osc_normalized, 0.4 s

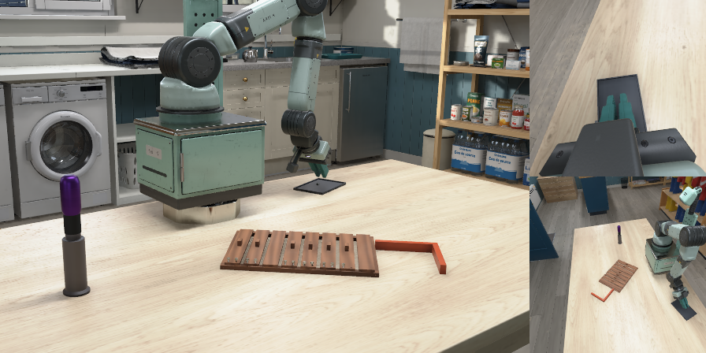R -19 425 808, -25 63 -73, 93 37 0, 10. Camera 1345 -839 1243, -77 59 -24, 61 79 1

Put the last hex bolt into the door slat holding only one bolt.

[-0.092, -0.017, -0.020, 0.043, 0.023, 0.072, 0.79]
